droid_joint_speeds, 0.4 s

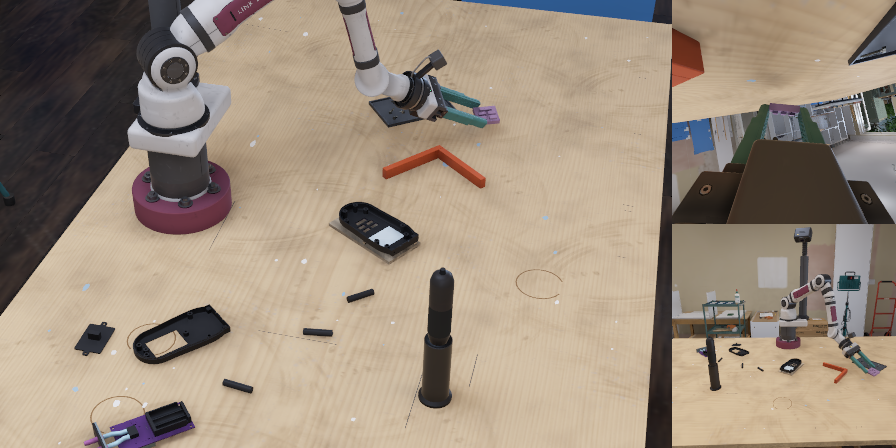R joints -39 56 110 19 -55 -148, 456 351 51, 71 51 -48, -43 86 28, 38. Camera 686 -1460 1160, -21 77 -60, 96 26 -1

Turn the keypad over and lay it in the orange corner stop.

[-0.10, -0.16, 0.21, 0.49, -0.05, 0.82, 0.57]
